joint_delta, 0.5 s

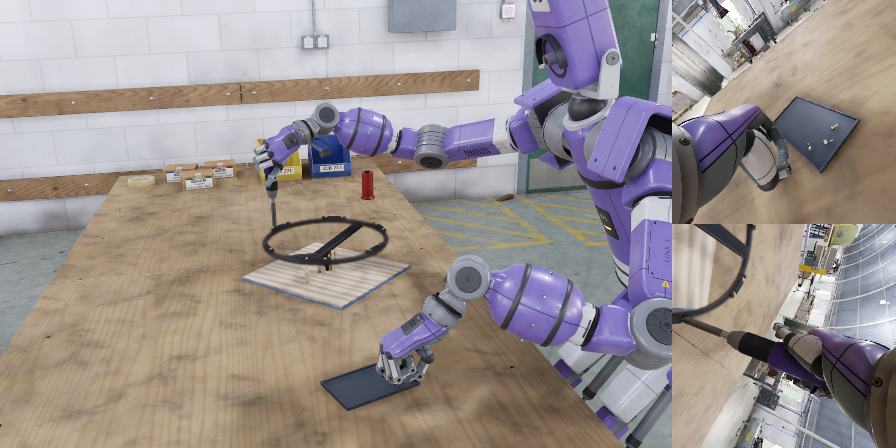R joints 94 45 -30 58 81 -47 -109, 767 -407 263, 86 -32 -40, 33 94 -6, 0, tips 66 95 79, 21 38 84, 5 30 69, -11 25 53. L joints 50 41 -19 108 31 -76 27, 544 269 25, 1 1 -100, -100 0 -1, 0, tips 18 -41 106, 20 -50 107, 7 -45 63, -10 -43 56. Torso joints 360. Base. Camera 775 1213 646, -13 -94 -32, -99 15 -4

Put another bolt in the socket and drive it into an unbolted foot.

R498499500499500500501500t498500501i500500494m501503492r501503497 Lt502488492i502511493m500500500r500501500 B500500500
